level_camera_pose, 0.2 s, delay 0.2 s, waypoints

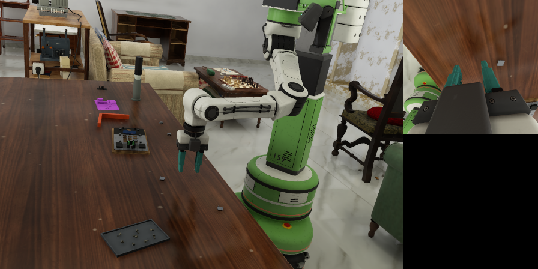R 33 566 1155, 0 100 0, -98 0 -20, 44. Base. Camera 629, 5 36 93, 99 -13 0
R508642539500600500402500480044 B500500500

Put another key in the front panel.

R516642528500600500402500480044
